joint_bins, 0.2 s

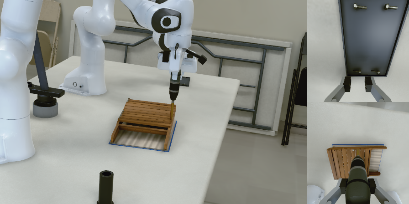R joints 17 13 23 116 -6 52 36, 519 5 245, 0 0 -100, 11 -99 0, 37. L joints -52 21 9 145 -13 15 -112, 406 651 39, 0 0 -100, 99 14 0, 25. Camera 830 -1692 751, -21 92 -34, 97 25 8

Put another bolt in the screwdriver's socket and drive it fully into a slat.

128 129 128 128 128 128 128 4 128 128 128 128 128 128 128 81
